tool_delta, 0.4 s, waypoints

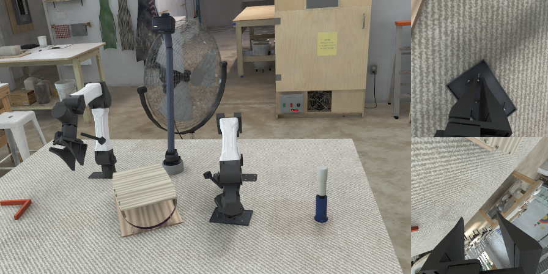R -533 625 1370, -1 71 -71, 70 -50 -51, 69. L -7 826 1322, -13 92 37, 88 -7 47, 11. Camera 852, -3 37 93, 100 8 0

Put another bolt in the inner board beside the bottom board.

R500500500500500500500 L496499507500500500501
